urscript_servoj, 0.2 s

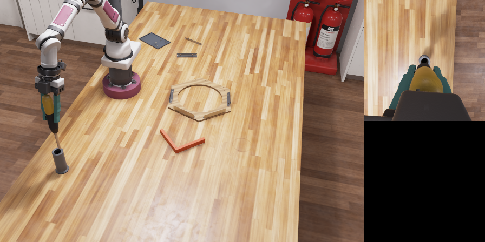R joints 93 29 79 -17 65 -17, -31 -514 247, -2 -29 -96, -100 6 0, 31. Camera 603 -1361 1107, -17 73 -66, 97 25 2
servoj([1.6302, 0.5059, 1.3792, -0.3016, 1.1349, -0.3047])
rq_move(157)

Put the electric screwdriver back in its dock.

servoj([1.6374, 0.5346, 1.3687, -0.2970, 1.1067, -0.3029])
rq_move(255)
